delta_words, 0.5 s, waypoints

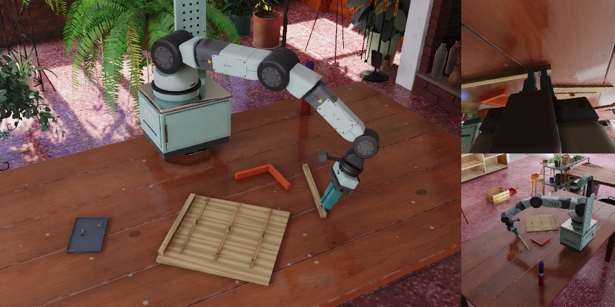R 307 1033 1358, -41 91 -5, 10 -1 -99, 13. Camera 1068, 1 54 84, 100 -2 0

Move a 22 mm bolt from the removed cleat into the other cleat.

R down 9
